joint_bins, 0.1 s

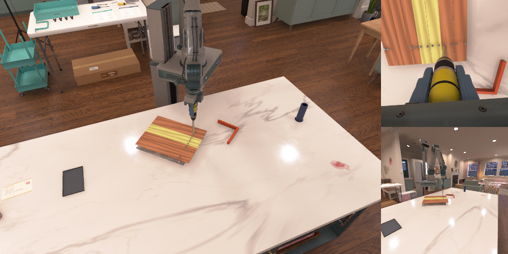R joints 67 27 1 119 -2 34 -65, 238 -394 216, -1 0 -100, -2 100 0, 32. Torso joints 600. Base. Camera 631 -1258 1047, -30 64 -70, 91 42 -1

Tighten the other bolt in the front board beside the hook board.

128 129 128 128 128 128 128 50 128 128 128 128
